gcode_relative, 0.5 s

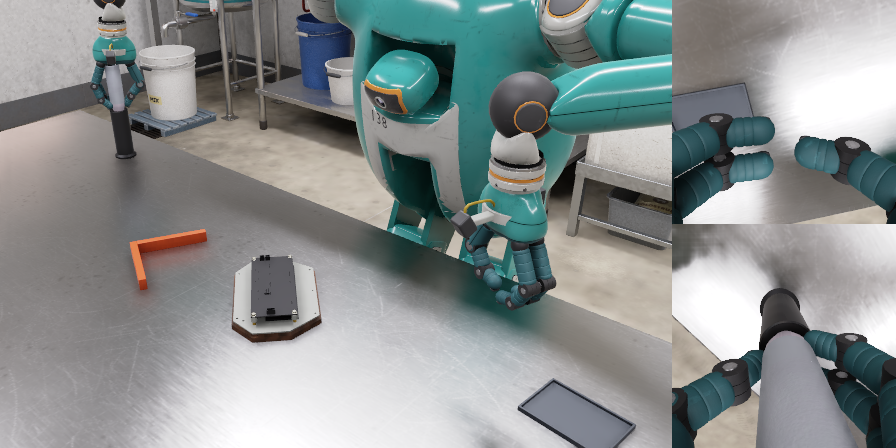R 233 -722 129, 5 -4 -100, 82 -57 6, 18, tips 0 -17 143, 12 20 145, -12 16 145. L 382 327 142, 0 0 -100, -34 -94 0, 11, tips 0 15 129, 12 -13 131, -12 -13 131. Base. Camera 1029 642 608, -66 -59 -47, -66 75 -1

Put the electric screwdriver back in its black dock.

T1 G91 G1 X0.1 Y-0.1 Z-0.1 A0.0 B0.0 C0.0 S3.5
T1 M100 (index) 0.0 0.0 -1.0
T1 M100 (middle) 0.0 -1.0 -0.8
